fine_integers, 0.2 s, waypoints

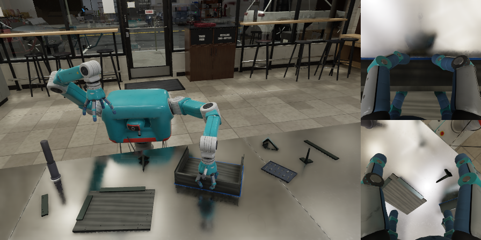R 422 -120 328, 0 0 -100, 0 100 0, 126, tips 0 -73 123, 72 0 123, 0 72 123, -72 0 123. L 626 384 39, 0 0 -100, 44 -90 0, 50, tips 0 32 123, 32 0 123, 0 -32 123, -32 0 123. Base. Camera 1465 257 793, -89 1 -45, 3 100 -3
42196,-12002,32792,5,31404,21,12610,0,-7256,12322,7237,0,12328,0,7238,12328,-7238,0,12328,62582,38443,3925,30541,7162,11,5025,0,3177,12318,3209,0,12299,0,-3187,12300,-3186,0,12300,0,0,0

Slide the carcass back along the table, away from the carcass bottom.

42205,-12000,32788,5,31409,21,12610,0,-7253,12323,7235,0,12329,0,7235,12329,-7235,0,12329,62584,38438,3942,30540,7161,12,4110,0,2667,12319,2700,0,12300,0,-2681,12301,-2680,0,12301,6,3,-6
